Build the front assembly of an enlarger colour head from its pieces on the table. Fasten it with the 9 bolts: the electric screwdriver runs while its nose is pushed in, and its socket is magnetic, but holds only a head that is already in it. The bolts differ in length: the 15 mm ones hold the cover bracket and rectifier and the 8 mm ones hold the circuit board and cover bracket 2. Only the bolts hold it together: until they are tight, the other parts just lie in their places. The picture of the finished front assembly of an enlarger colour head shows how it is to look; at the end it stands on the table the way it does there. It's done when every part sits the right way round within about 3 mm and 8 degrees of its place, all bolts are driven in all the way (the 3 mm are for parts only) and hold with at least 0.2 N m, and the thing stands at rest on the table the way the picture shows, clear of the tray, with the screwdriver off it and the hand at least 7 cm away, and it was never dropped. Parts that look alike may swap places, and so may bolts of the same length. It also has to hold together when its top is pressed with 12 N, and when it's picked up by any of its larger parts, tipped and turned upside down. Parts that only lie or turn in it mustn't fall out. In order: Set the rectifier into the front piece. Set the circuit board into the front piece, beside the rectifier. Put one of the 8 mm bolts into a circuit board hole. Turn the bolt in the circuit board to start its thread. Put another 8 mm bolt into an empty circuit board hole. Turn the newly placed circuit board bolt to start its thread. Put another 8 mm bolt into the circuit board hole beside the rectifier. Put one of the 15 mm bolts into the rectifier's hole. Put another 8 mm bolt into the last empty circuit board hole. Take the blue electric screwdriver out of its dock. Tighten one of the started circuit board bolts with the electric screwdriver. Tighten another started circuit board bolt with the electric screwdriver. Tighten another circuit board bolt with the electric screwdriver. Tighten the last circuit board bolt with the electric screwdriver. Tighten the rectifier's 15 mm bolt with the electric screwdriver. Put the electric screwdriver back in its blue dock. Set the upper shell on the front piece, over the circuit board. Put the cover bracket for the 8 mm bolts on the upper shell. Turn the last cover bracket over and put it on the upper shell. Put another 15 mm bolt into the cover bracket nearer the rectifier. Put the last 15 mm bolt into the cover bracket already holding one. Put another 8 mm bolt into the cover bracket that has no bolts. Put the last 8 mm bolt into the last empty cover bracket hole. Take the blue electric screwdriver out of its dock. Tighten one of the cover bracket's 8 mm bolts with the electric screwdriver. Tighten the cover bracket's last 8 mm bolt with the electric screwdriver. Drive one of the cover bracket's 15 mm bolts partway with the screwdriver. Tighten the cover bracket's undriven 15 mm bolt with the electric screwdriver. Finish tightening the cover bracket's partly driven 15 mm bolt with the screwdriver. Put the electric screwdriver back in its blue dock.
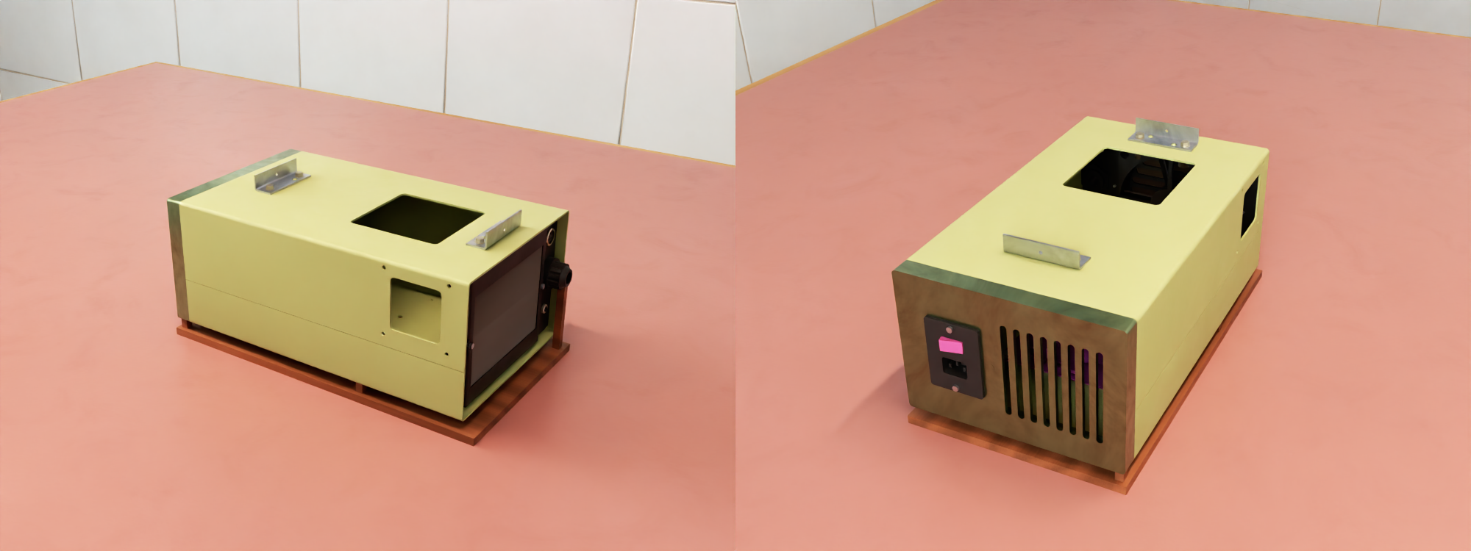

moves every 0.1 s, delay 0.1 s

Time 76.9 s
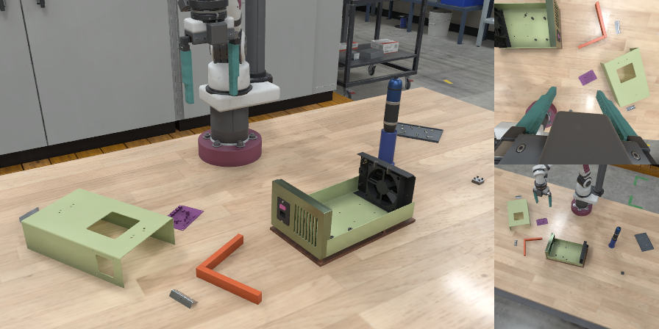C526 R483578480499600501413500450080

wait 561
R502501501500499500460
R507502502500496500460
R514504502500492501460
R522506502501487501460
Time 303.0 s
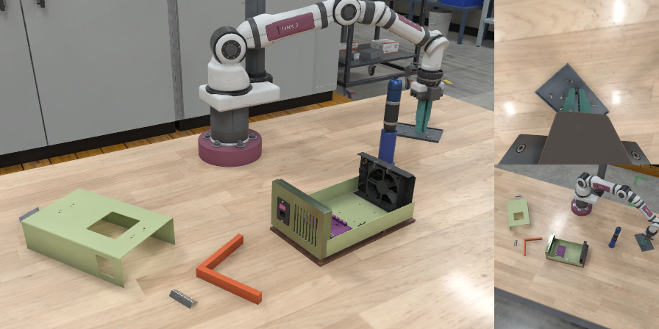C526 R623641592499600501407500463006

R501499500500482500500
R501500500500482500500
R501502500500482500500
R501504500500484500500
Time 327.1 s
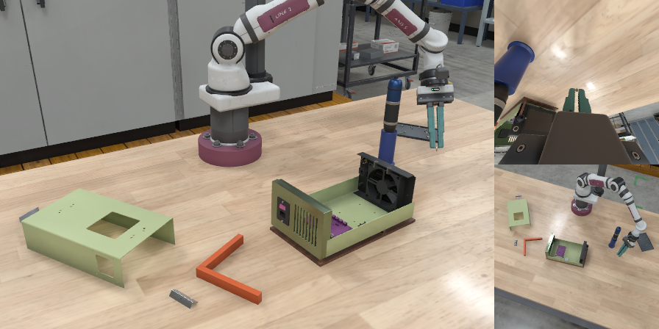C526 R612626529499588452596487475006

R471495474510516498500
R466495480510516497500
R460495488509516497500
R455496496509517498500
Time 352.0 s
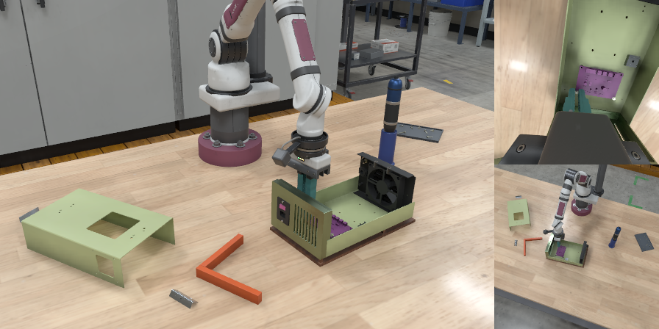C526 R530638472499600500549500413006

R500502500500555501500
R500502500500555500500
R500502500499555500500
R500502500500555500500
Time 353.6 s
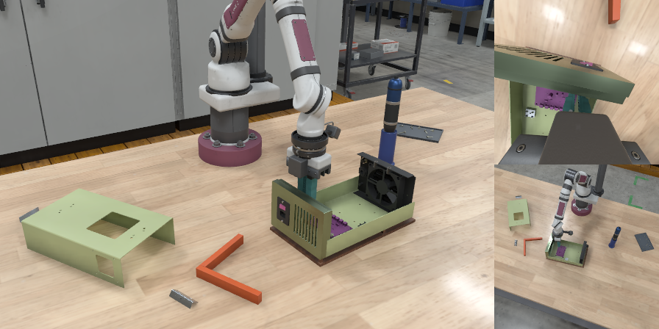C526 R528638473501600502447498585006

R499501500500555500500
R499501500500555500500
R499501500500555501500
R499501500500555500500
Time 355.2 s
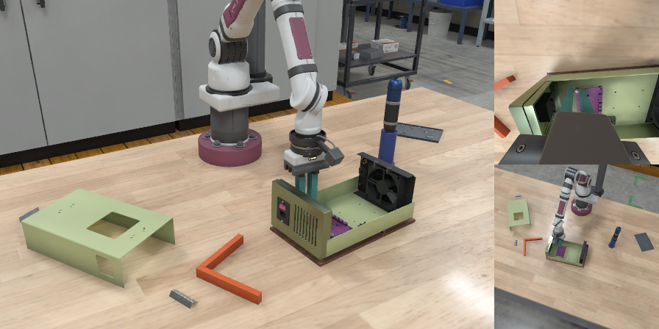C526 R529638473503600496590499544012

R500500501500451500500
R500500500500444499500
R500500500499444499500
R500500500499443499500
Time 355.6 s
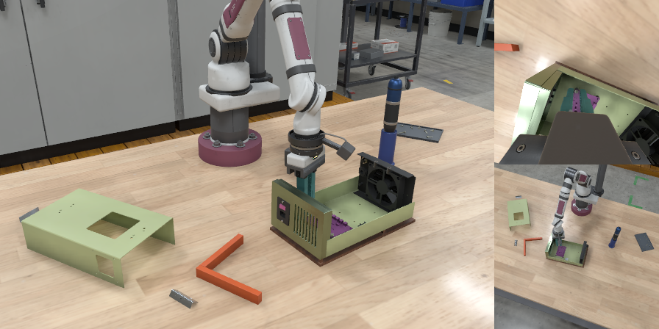C526 R529638473506600499543498590012

R501500501499443500500
R500501501500443500500
R500500501500443500500
R500500500500443499500
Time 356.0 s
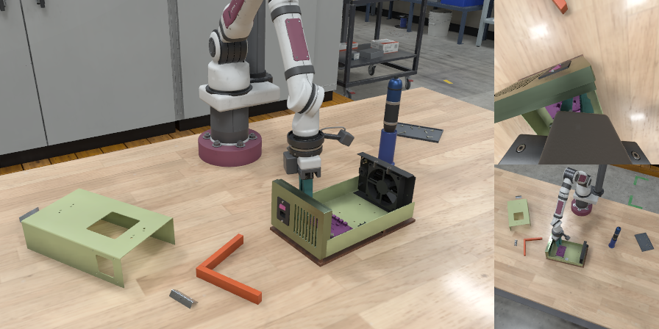C526 R528638473506600503465499594012

R500500500499443499500
R500500500499444500500
R499500501500444500500
R499500501500444500500
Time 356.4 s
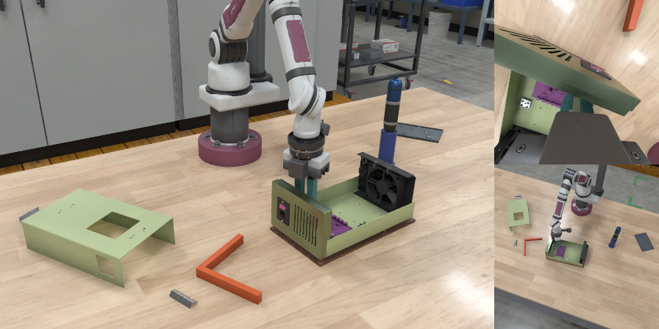C526 R528638472503600506408500540012

R499500500500443500500
R500500500500443500500
R499500500500453500500
R499500500500475500500
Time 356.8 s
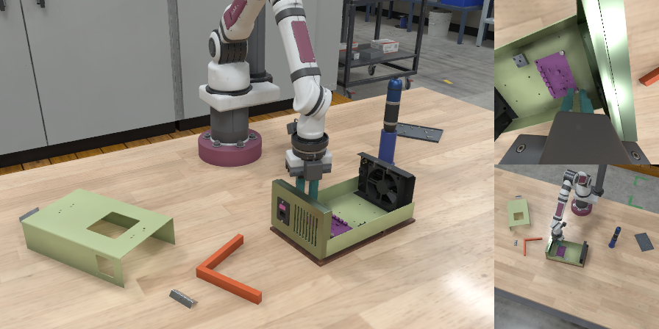C526 R528638472498600507407501463012

R500500500500492500500
hold
hold
hold
hold
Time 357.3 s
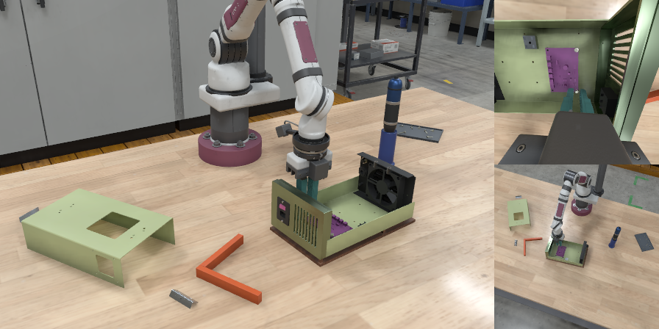C526 R528638472497600507413501450012

hold
R501500499
R501500498500500500488
hold
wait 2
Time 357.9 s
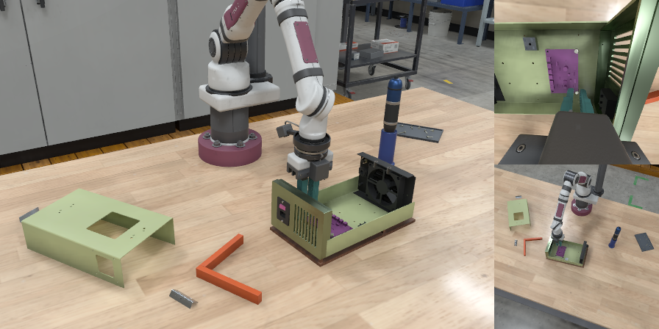C526 R529638472498600507413501450006

hold
hold
hold
R500501500
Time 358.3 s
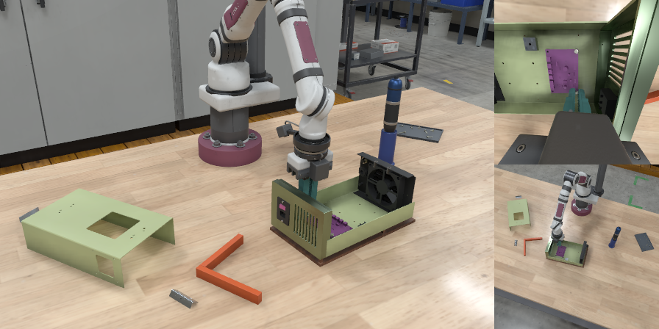C526 R529638472498600507413501450005

R500502500500507500500
R500502500500527501500
R500502500500545501500
R501502500500555501500
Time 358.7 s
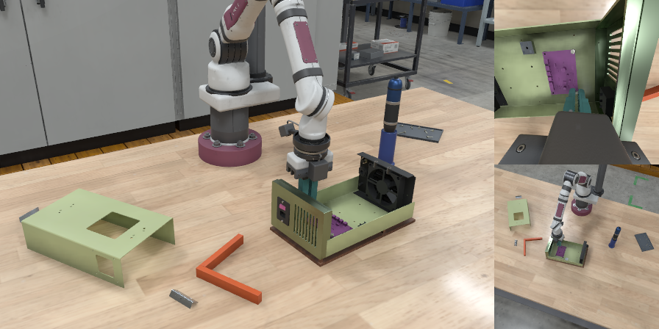C526 R529638472498600507404500472005

R501502500500557500500
R501502500499557500500
R501502500499557500500
R502502500500558500500
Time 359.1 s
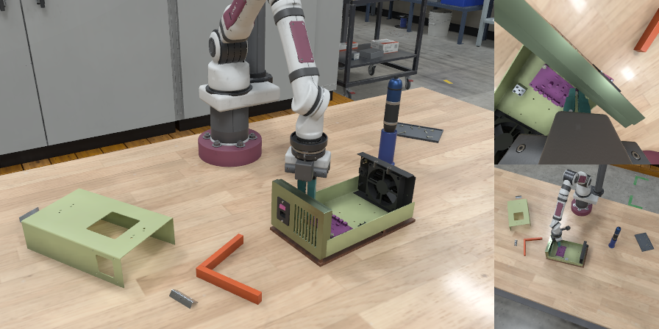C526 R528638472502600506413499549005

R502502499500558500500
R502502499500557500500
R502502499499557500500
R502502498499557500500
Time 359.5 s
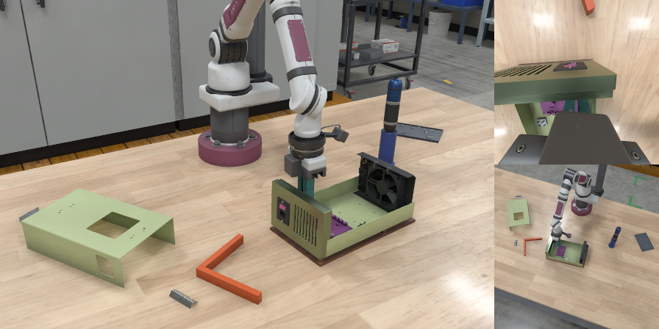C526 R528638473504600503474498597005

R502502498499558500500
R502502497499558500500
R502502497499557500500
R501502497499557500500
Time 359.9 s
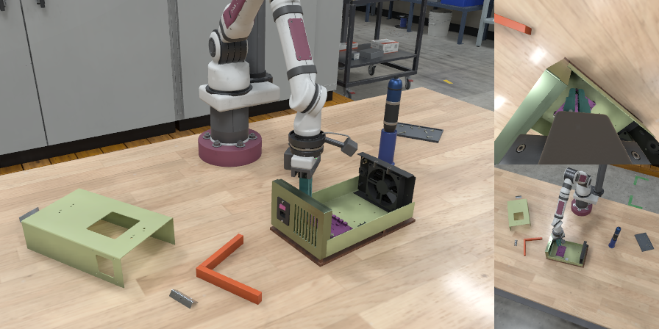C526 R529638473503600500552498585005

R501501497498550500500
R501500497498531500500
R501498497
R501498497499502500500
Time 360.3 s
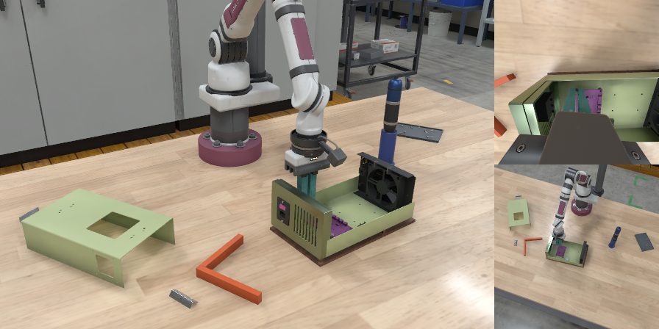C526 R529638473502600497590500544005

hold
hold
hold
hold
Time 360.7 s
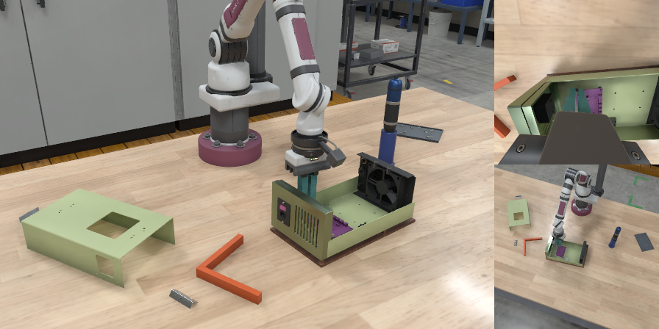C526 R529638473501600497590500544005

hold
R500498499500500500515
R500498499500500500506
hold
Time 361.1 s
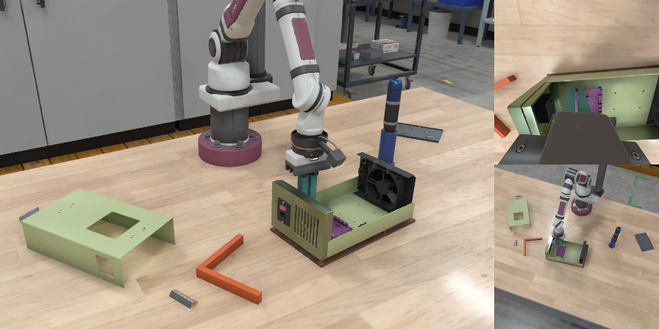C526 R529638472501600497590500544007

hold
hold
hold
hold
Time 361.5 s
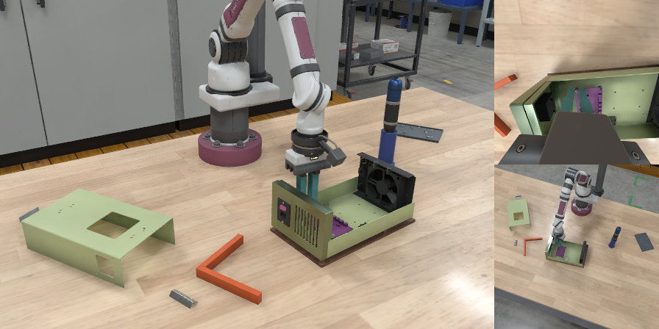C526 R529638472501600497590500544011

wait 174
R500498500
R500492500
R501484501
R503476502500499500500
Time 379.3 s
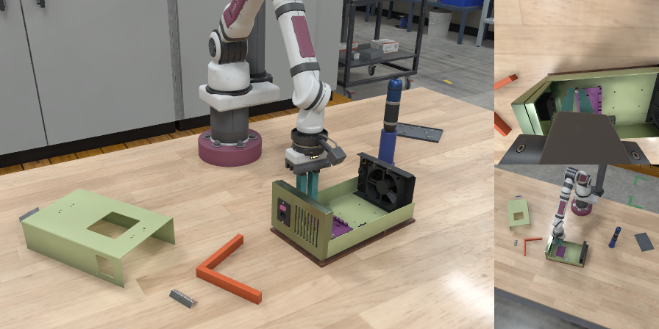C526 R529636473501600497590500544011

R506471505500496500500
R514471511501491500500
R522474517502487500500
R529476521502483500500
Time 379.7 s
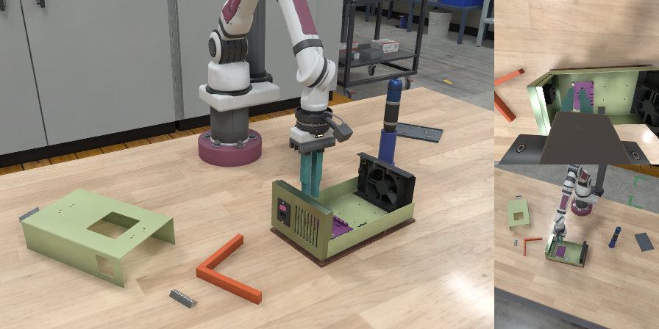C526 R533624476502600497586500551011

R532477523502481500500
R533479525502480500500
R533481526503480500500
R533484527503480500500
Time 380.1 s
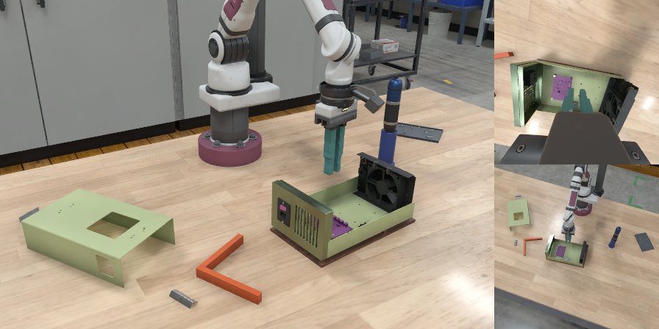C526 R546615485502600499570499572011

R532487528503480500500
R533491527502480499500
R533494527502481499500
R533498528503481500500
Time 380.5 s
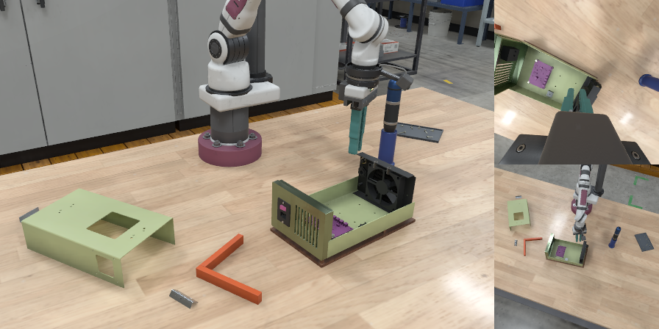C526 R558610496501600502547498588011

R532500529503480500500
R533501530503480499500
R534502532502480499500
R535503533502480499500
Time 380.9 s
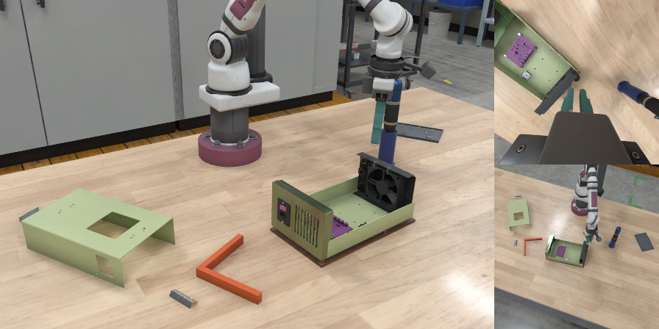C526 R571610508500600505522495598011

R535505532502480499500
R535505532503480499500
R535505532503480499500
R535504533502480499500
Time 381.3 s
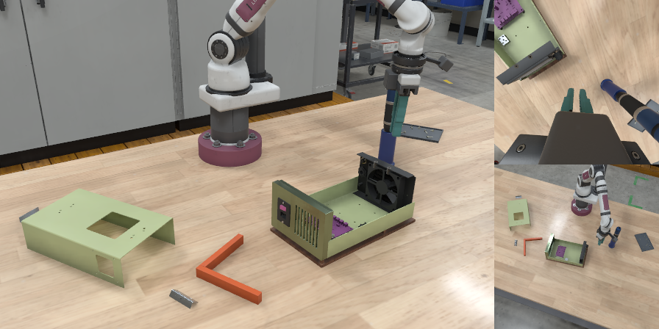C526 R585611521498600507493493600011

R534504533502481499500
R532505534502481499500
R529507535502480498500
R525508537502480498500
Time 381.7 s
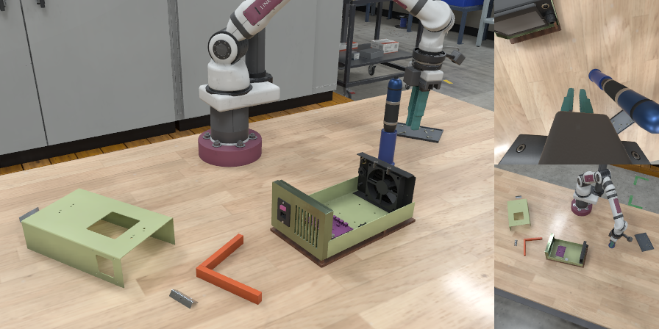C526 R598613534496600508467491594011

R522509539501480498500
R519510540501480498500
R517511541501480498500
R515511543501480498500
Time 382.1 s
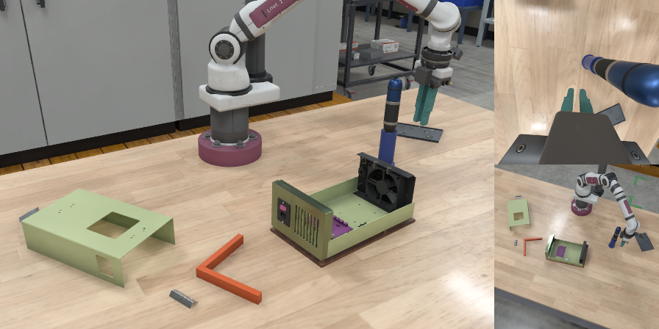C526 R606616549495600508442491581011

R514511544501480498500
R513512545501480498500
R513511545501481498500
R513512546501481497500
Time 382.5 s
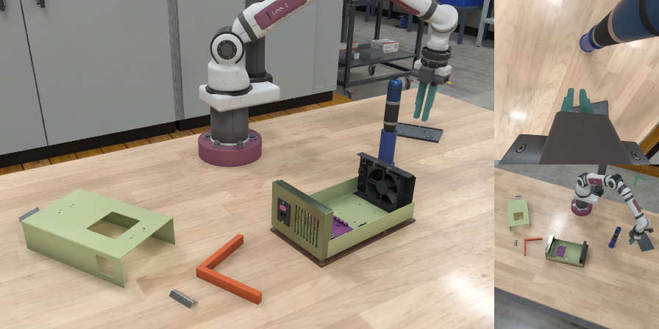C526 R611621567495600507421492561011

R513512545501480497500
R512512544500480497500
R511511544500480497500
R511511545501480497500
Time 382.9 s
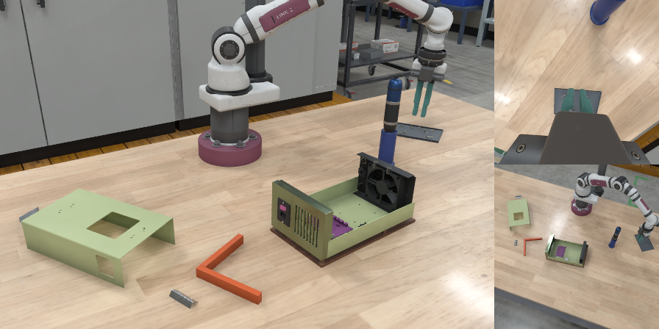C526 R616625585496600505408494538011

R511512545501480497500
R510513543501481497500
R508516538501483497500
R505521527501488497500
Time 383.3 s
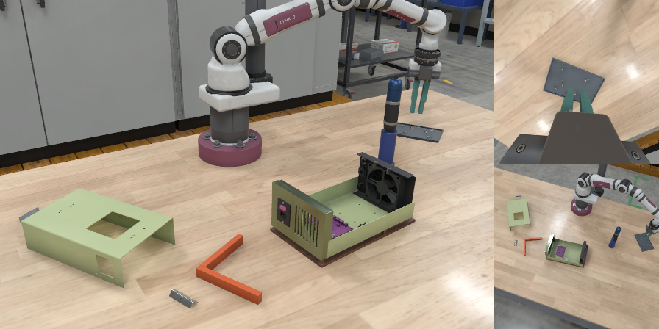C526 R620630602498600505401497511011

R503525517501493498500
R502523508
R501517503500498499500
R501509500
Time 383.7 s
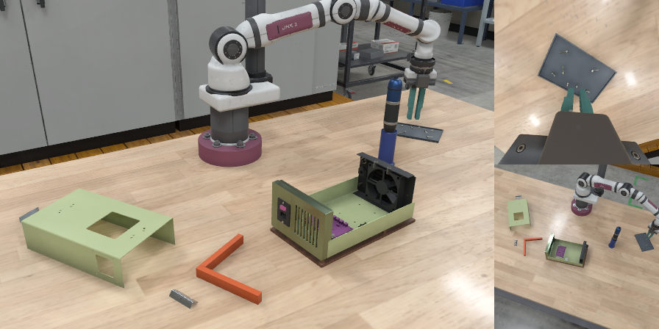C526 R621638608499600505400499502011

hold
hold
hold
hold
hold
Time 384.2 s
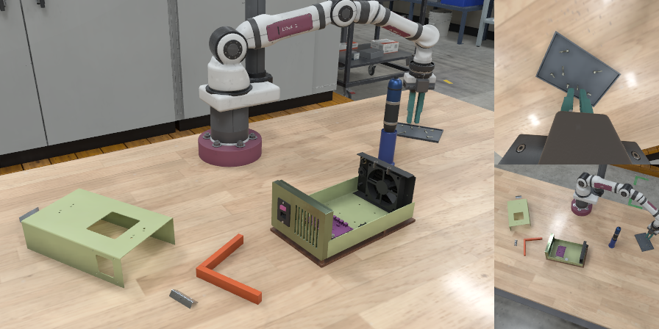C526 R621640608500600505400500502011

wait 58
R500501500
R499503500
R499506500
R499508500
R500508500
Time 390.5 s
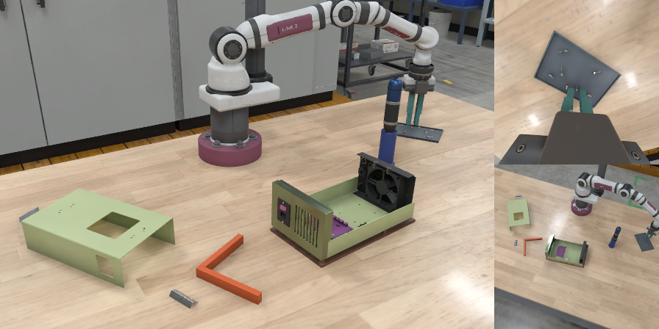C526 R621642608500600505400500502011

R500506500500500500489
R500504500
hold
hold
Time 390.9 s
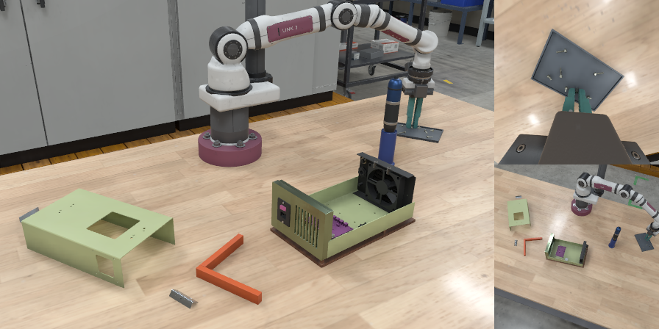C526 R621644608500600505400500502006

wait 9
R500497499500499500500
R500493498500497500500
R500492497500492500500
R499494497499486500500
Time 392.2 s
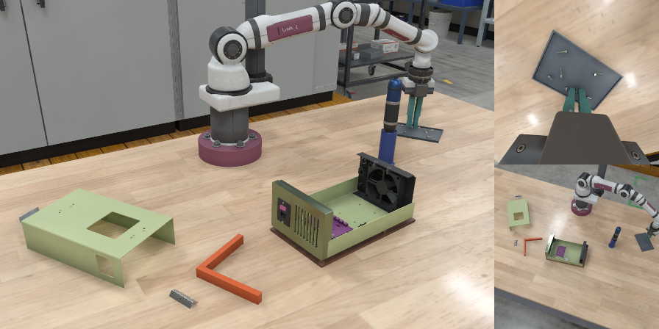C526 R621642607500600505400500498006

R498497496499482500500
R498499496500481500500
R499500496500481501500
R499500496500481501500
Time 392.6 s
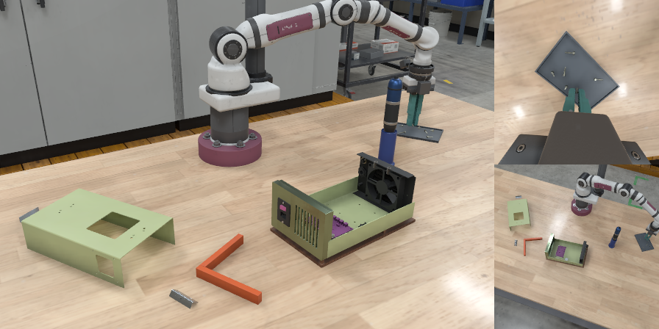C526 R621641605499600505403500474006

R498500496500481500500
R498501496500481500500
R498500496500481500500
R499500496500481500500
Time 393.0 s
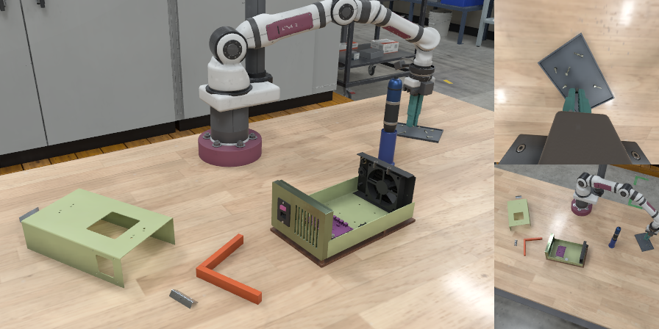C526 R620641604497600504414499449006

R499501496500482500500
R499503496500483500500
R500505497500488500500
R500507499500493500514
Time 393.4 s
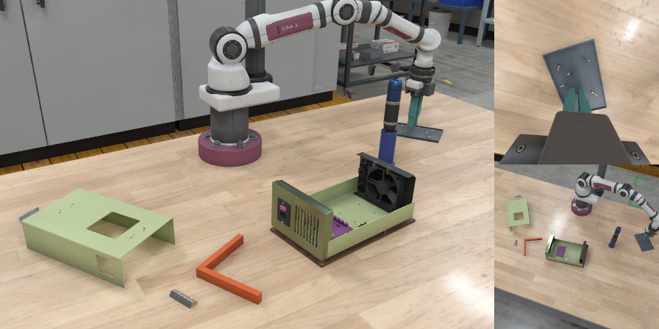C526 R620642602496600504430500429006

R500506500500498500506
hold
R500500500500500500500
R500500500
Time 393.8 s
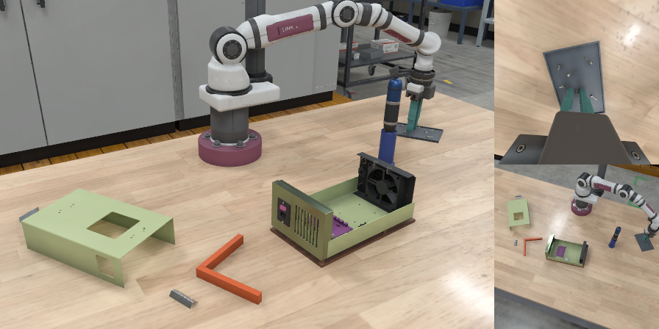C526 R620644602496600504432500427012

hold
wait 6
R500499500
R500495500499498500500
R500491500497495499505
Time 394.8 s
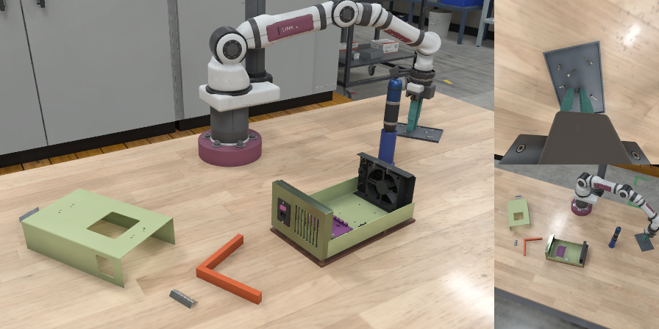C526 R620643602496600503433500426012

R500492500495489499500
R499496499493484499500
R499498499492482499500
R499499499491482499500
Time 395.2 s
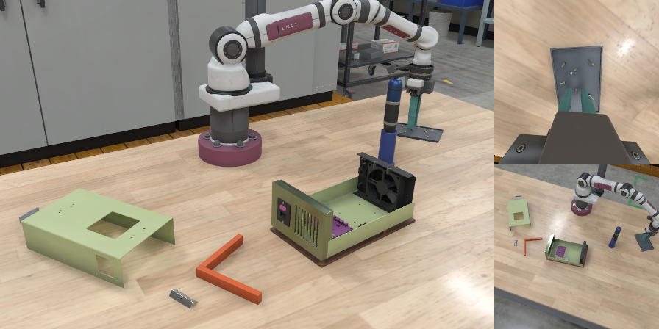C526 R620641602498600494449494414017

R500500498491482500500
R500500498491482500500
R500500499491482500500
R500500499491482501500
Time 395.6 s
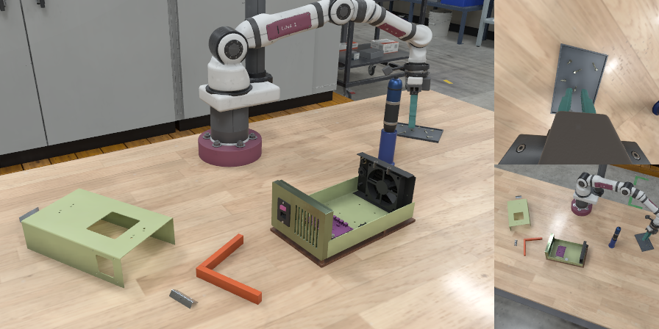C526 R620641601501598482472483406017

R499500499491483501500
R499500498491483501500
R500500499491482502500
R500500499491482502500
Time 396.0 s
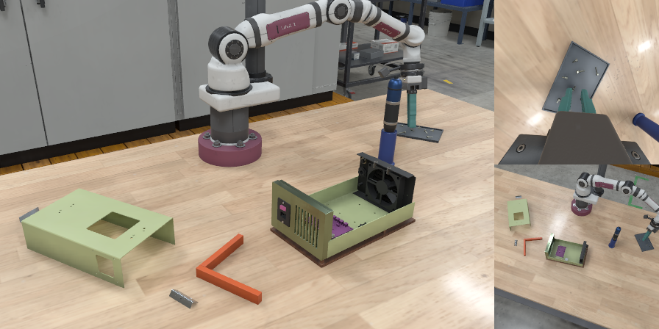C526 R620641601505595470497471405017

R500500499490483502500
R499500499490483502500
R499501499490483503500
R500500499490483503500
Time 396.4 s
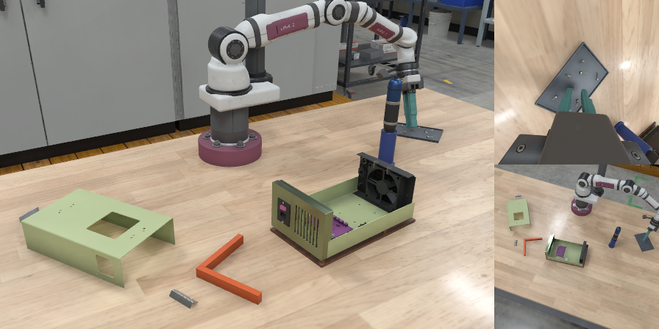C526 R620641600511591460521458412017

R500499499490484503500
R500499499490484503500
R500499500489484504500
R500500500489484504500
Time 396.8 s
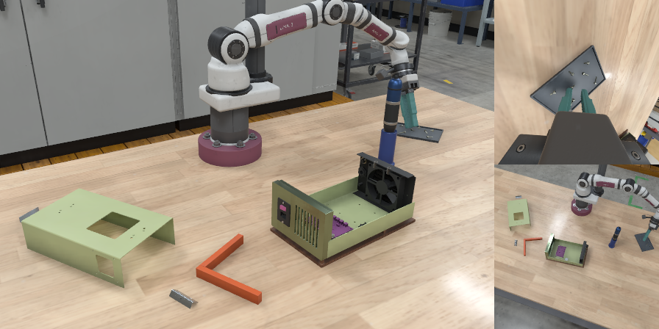C526 R620640600517585450542448426017

R500500499489484504500
R500500499489484504500
R501499500489484505500
R501499500489484505500
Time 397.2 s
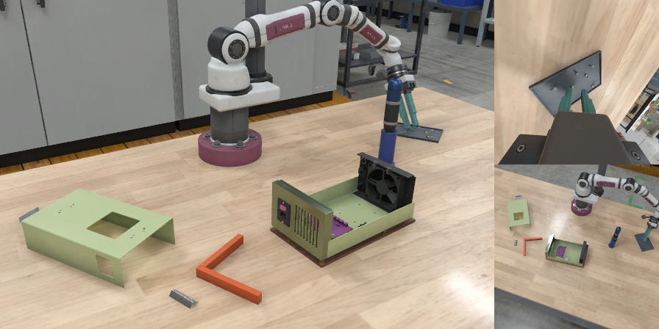C526 R620640600525578443561441446017

R501499500489484505500
R500499499488485505500
R500499500488485505500
R500499500488485506500
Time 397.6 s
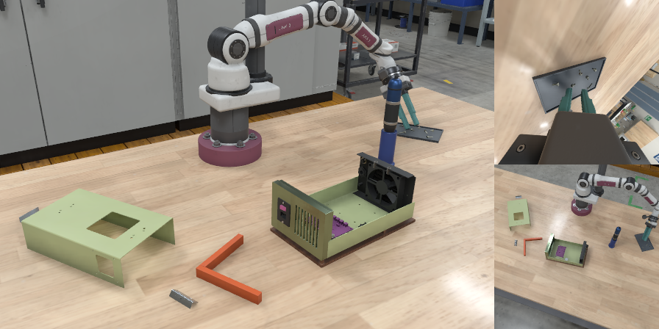C526 R621640600532570437574440471017

R501499500488485506500
R500499500488485506500
R500499501488486506500
R500499500488486506500
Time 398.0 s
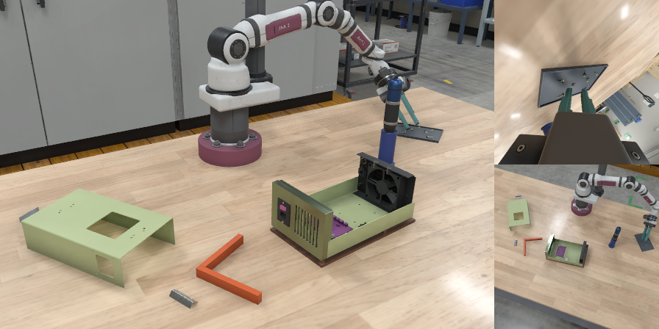C526 R621640601541563433583444498017

R501499500487486506500
R501499501487486506500
R500500501487487506500
R500500501487487507500
